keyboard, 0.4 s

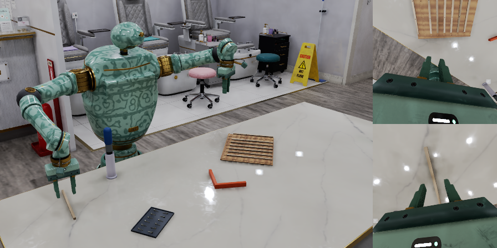R -449 745 1170, 0 100 0, -88 0 -48, 46. L 193 532 1753, 0 100 0, -48 0 -88, 20. Base. Camera 816, 0 38 93, 100 0 0

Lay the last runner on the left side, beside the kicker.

L> w1 B -18 19 -0.1
